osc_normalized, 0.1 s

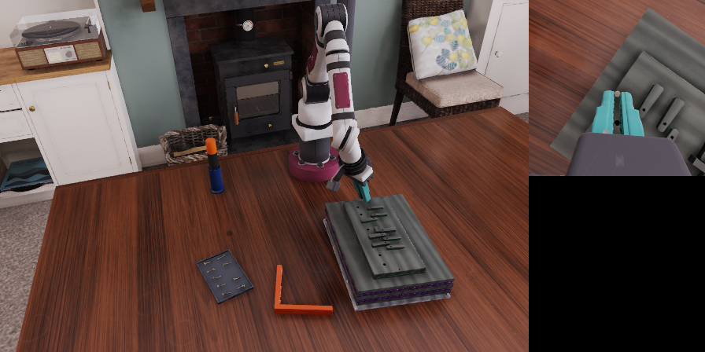R 313 29 869, -18 36 -92, 92 39 -2, 6. Camera 1127 -416 1604, -79 17 -59, 25 97 -5

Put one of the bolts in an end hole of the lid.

[0.000, 0.000, 0.000, 0.000, 0.000, 0.000, 1.00]
